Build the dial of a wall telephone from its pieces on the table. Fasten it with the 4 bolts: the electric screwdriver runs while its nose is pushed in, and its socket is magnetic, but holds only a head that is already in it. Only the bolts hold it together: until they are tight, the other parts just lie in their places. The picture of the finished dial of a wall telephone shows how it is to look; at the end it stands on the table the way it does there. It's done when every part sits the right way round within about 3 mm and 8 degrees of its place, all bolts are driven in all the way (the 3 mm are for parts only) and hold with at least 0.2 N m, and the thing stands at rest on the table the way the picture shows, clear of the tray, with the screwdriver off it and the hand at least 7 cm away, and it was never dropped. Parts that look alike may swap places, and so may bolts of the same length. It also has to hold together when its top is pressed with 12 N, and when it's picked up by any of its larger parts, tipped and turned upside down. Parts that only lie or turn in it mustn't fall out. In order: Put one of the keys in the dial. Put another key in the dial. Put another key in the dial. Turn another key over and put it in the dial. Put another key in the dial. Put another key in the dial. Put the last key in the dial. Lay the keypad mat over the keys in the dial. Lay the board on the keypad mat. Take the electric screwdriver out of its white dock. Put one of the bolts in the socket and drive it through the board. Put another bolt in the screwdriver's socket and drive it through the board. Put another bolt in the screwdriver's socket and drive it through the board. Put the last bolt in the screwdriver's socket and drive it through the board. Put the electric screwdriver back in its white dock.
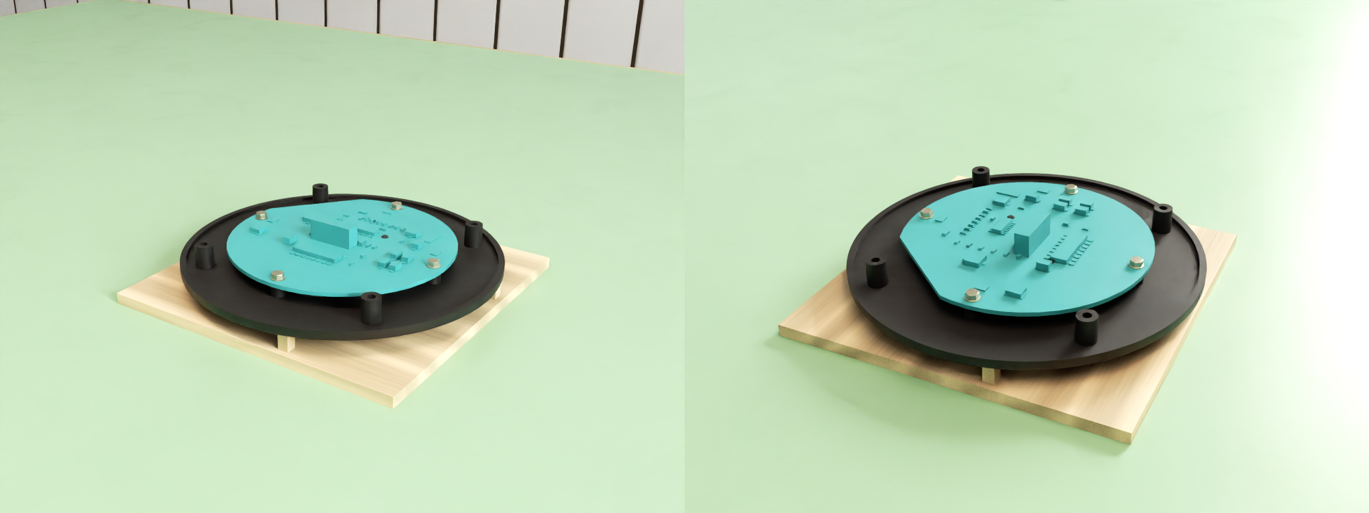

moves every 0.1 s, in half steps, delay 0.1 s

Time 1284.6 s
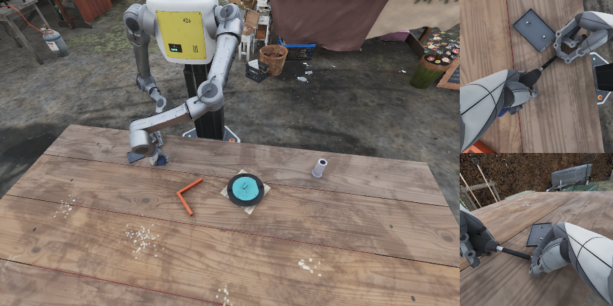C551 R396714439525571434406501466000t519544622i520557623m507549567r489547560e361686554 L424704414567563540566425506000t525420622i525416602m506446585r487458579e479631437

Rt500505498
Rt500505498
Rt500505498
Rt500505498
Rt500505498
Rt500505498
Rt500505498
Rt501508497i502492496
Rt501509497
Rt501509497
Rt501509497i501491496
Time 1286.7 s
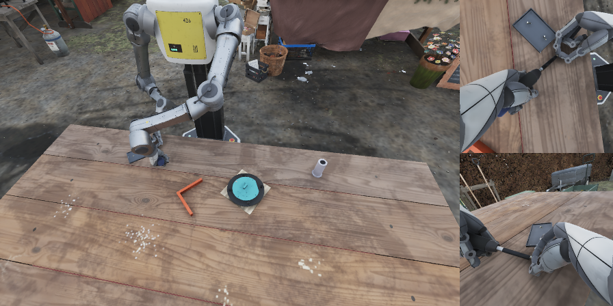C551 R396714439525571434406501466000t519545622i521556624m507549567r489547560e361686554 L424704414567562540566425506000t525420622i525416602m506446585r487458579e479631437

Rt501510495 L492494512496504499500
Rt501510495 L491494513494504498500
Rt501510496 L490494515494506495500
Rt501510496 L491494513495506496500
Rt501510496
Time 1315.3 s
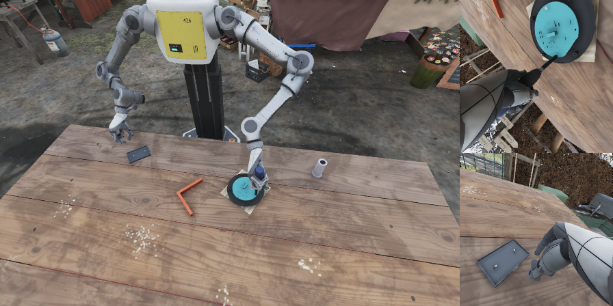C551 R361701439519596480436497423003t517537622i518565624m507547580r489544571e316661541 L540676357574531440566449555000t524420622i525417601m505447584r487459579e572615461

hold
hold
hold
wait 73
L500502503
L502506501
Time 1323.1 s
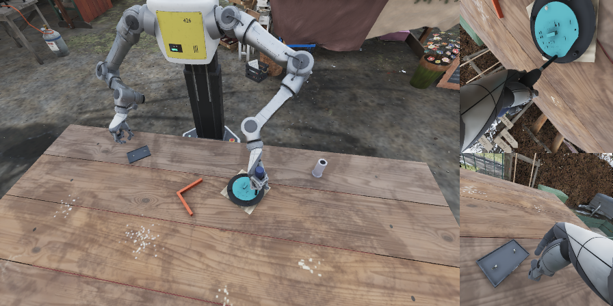C551 R361701439519596480436497423003t517537622i518565624m507547580r489544571e316661541 L540676357574531440566449555000t524420622i525417601m505447584r487459579e572615461

L502508501
L503508500
L503508500
L503508503
hold
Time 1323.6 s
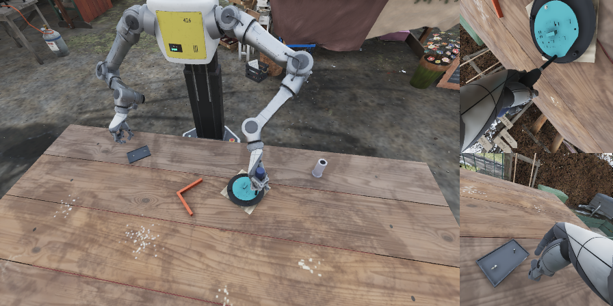C551 R361701439519596480436497423003t517537622i518565624m507547580r489544571e316661541 L540677357574532441566450555000t524420622i525417601m505447584r487459579e571615461

Lm500501496
L499506504
hold
hold
L499506502
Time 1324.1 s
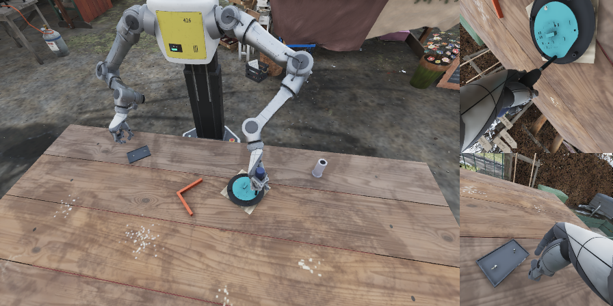C551 R361701439519596480436497423003t517537622i518565624m507547580r489544571e316661541 L540677357574532441566450555000t524420622i525417601m506447584r487459579e572616461

L500506500
hold
L503506503
L502506504
hold
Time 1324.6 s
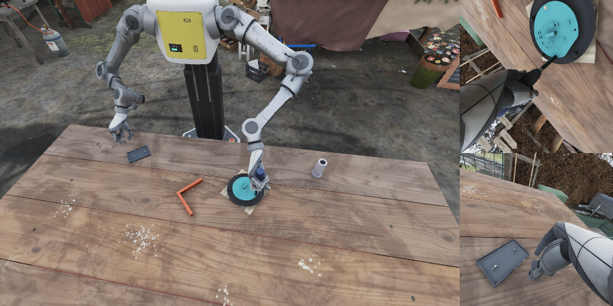C551 R361701439519596480436497423003t517537622i518565624m507547580r489544571e316661541 L540678356574532441566450555000t524420622i525417601m506447584r487459579e571616461

Li499506498
L500506503
hold
hold
L500506503
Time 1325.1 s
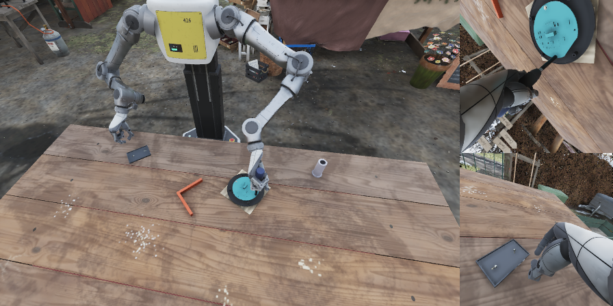C551 R361701439519596480436497423003t517537622i518565624m507547580r489544571e316661541 L540678357574532441566450555000t524420622i525417601m506447584r487459579e571616461

hold
hold
L500506503
hold
hold
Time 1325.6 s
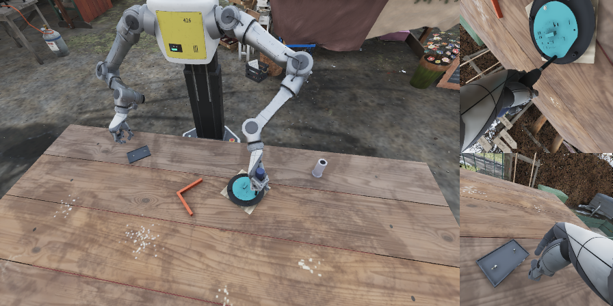C551 R361701439519596480436497423003t517537622i518565624m507547580r489544571e316661541 L540678357574532441566450555000t524420622i525417601m506447584r487459579e571616461

L500506503
hold
L500508503
hold
hold
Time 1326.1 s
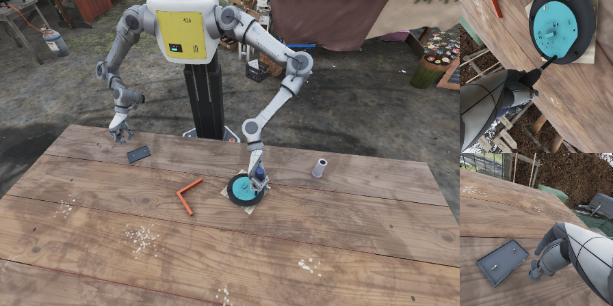C551 R361701439519596480436497423003t517537622i518565624m507547580r489544571e316661541 L540678357574532441566450555000t524420622i525417601m506447584r487459579e571616461

hold
L502508504
Li500506498m500501496r500499494
hold
L500506503
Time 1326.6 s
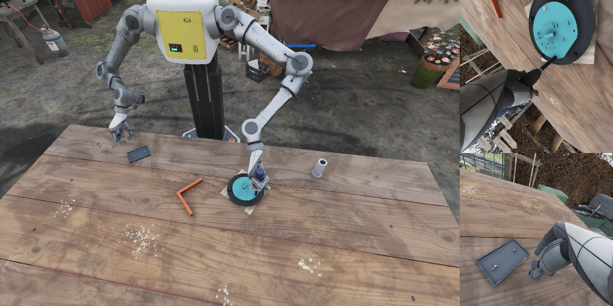C551 R361701439519596480436497423003t517537622i518565624m507547580r489544571e316661541 L540679357574532441566450555000t524420622i525417601m506447584r487459579e571616461

hold
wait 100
L501506498501500498500
L504504490510500501500e490488484
L507506480519500503500
L508510470526500504500
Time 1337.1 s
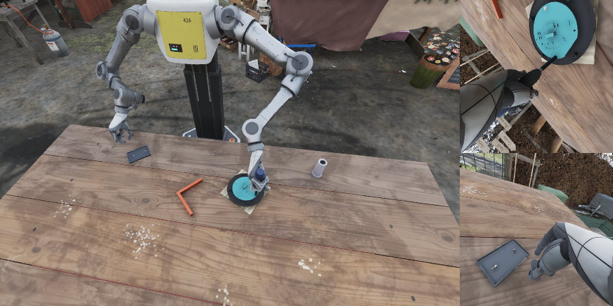C551 R361701439519596480436497423003t517537622i518565624m507547580r489544571e316661541 L540679356573535441567449554000t524420622i525417601m506448584r488459579e571615460

L508512467530500505500
L508514467533500505500
L508514470533500505500
L504512471530500505500
L503508476526500504500
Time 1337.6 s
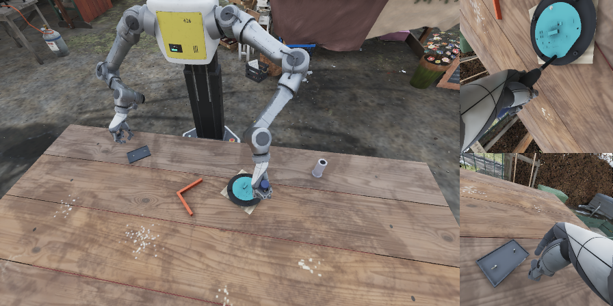C551 R361701439519596480436497423003t517537622i518565624m507547580r489544571e316661541 L542682348571553454570440538000t524420622i525417601m506448584r488459579e563608450

L503500479521500503500
L502488480517500502500
L503470479513500501500
L502460480507500501500i500506498
L500460484e476480482
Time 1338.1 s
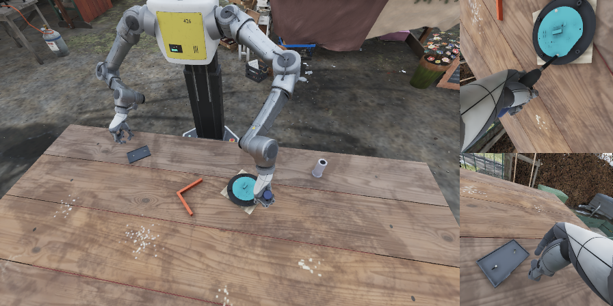C551 R361701439519596480436497423003t517537622i518565624m507547580r489544571e316661541 L543683342569563464572436527000t524420622i525417601m506448584r488459579e553604442

L498466490502500501500
L500480497
hold
L500496503
hold
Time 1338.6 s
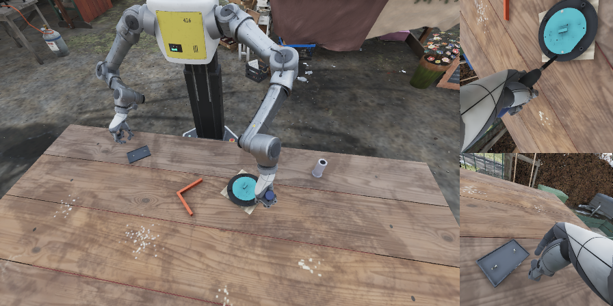C551 R361701439519596480436497423003t517537622i518565624m507547580r489544571e316661541 L544676339569564466572436525000t524420622i525417601m506448584r488459579e550601440

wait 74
R502504494498502499500
R509512481498506499500
R515518471497514497500
R518522468495522493500
R517522472492530491500
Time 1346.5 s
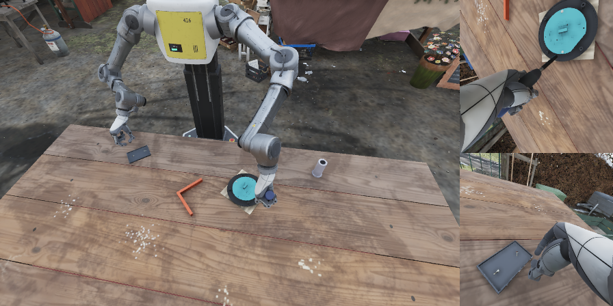C551 R362703435519596478432497426003t517537622i518565624m507547580r489544571e320664538 L544676339569564466572436525000t524420622i525417601m506448584r488459579e550601440

R513520479491534489500
R512516486491536489500e556540488
R509512489489536491500
R508512491489536491500
R507512492488536492500
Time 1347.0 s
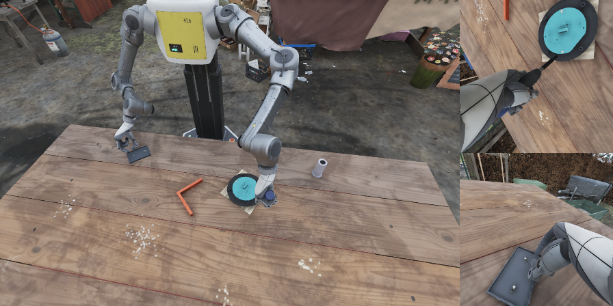C551 R366708429520592465413500450003t517537622i518565624m507547580r489544571e335675535 L544676339569564466572436525000t524420622i525417601m506448584r488459579e550601440

R508512494490536494500e555526489
R507512495488536495500
R505514494488530495500
R505518494493522496500
R502516494496514499500
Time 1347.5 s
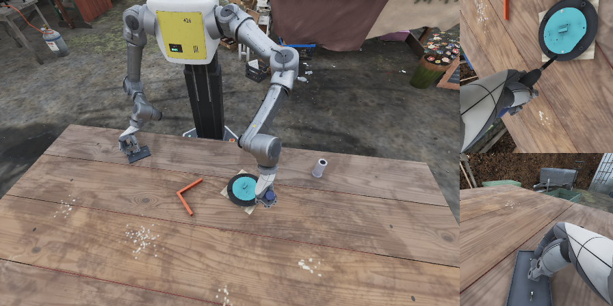C551 R368711426513587452403502477003t517537622i518565624m507547580r489544571e349682534 L544676339569564466572436525000t524420622i525417601m506448584r488459579e550601440

R500512497
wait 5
Ri500501501
hold
hold
hold
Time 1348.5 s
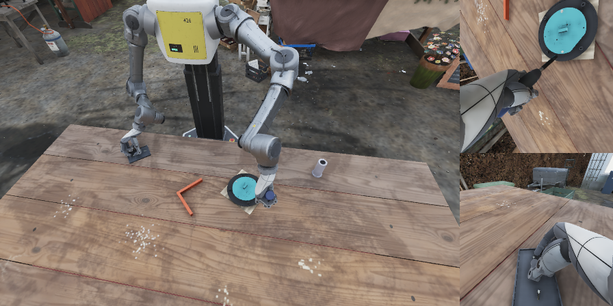C551 R368714425510585449401502485003t517537622i519565623m507547580r489544571e352683533 L544676339569564466572436525000t524420622i525417601m506448584r488459579e550601440

hold
Ri499501501
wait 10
R499502502t500503500i500496500
R500504503t501504500
R500504503t501504500i501496500
Rt501504501i501496501
Rt500504501i500496501
Rt501504501i500496501
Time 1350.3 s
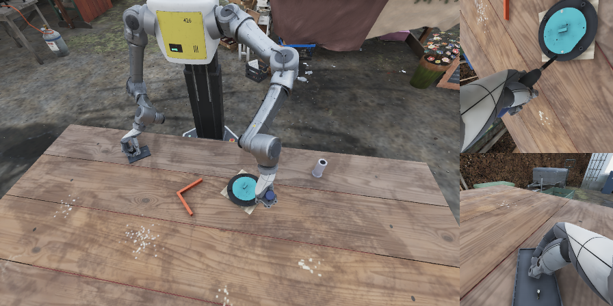C551 R368714425510585449401502485000t518542622i520559623m507547580r489544571e352683533 L544676339569564466572436525000t524420622i525417601m506448584r488459579e550601440

Rt500501500i499500500
Rt501504498i501496498m500500499r500500498
Rt501507497i501494497m500500496r500500497
Rt501506498r500500497
Rm500500497r500500497
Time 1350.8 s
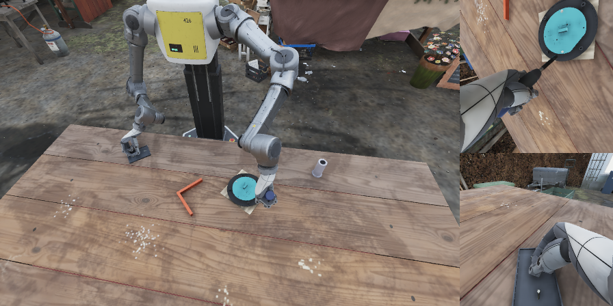C551 R368715425510585449401502485000t519544622i520557623m507547578r489544569e353683533 L544676339569564466572436525000t524420622i525417601m506448584r488459579e550601440

Rm500500497r500500497
Rm500500497r500500497
Rm500500497r500500497
Rm500500497r500501497
Rm500500497r500501497
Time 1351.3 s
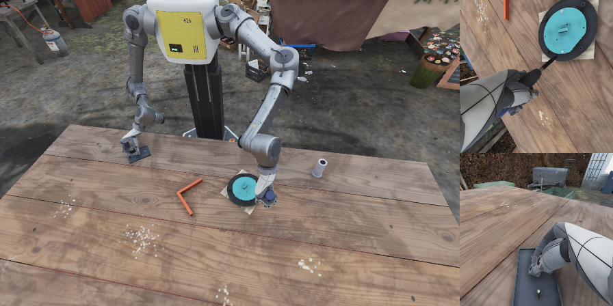C551 R368714425510585449401502485000t519544622i520557623m507547574r489544565e353683533 L544676339569564466572436525000t524420622i525417601m506448584r488459579e550601440

Rm500500497r500501497
Rm500500497r500501498
Rm500501497r500501498
Rr500502499
Rm500501499
hold
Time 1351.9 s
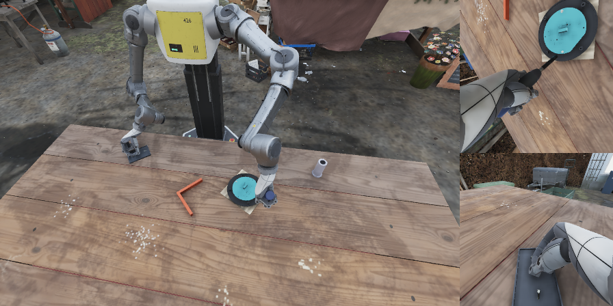C551 R368714425510585449401502485000t519544622i520557623m507548568r489547560e353683533 L544676339569564466572436525000t524420622i525417601m506448584r488459579e550601440

hold
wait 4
R497500503
R499494502
R499488502
R499480502
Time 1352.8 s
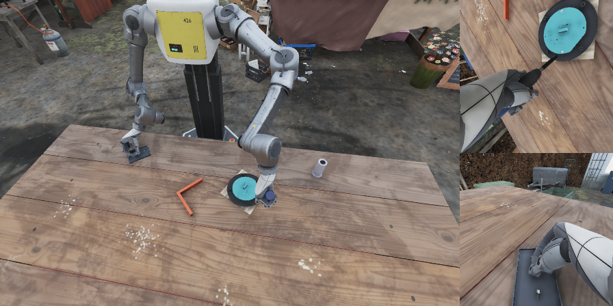C551 R368714425510586449401502485000t519544622i520557623m507548568r489547560e352683533 L544676339569564466572436525000t524420622i525417601m506448584r488459579e550601440

R500478503
R500480503e494498492
R499486504
hold
hold
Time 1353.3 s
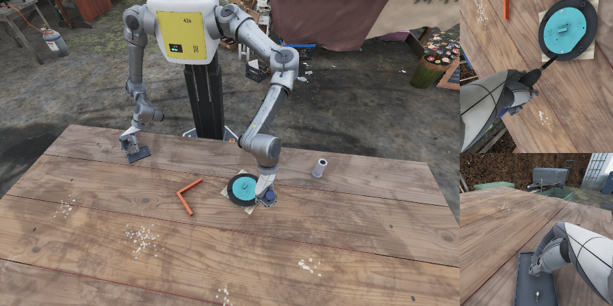C551 R368710425510586449401502485000t519544622i520557623m507548568r489547560e352683533 L544676339569564466572436525000t524420622i525417601m506448584r488459579e550601440

hold
hold
hold
R499498502
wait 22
R503498503498500499500 L495492506
R515494510 L486480509
R531492519496496499500 L471468517
R550496531490492499500 L447468530502498501500
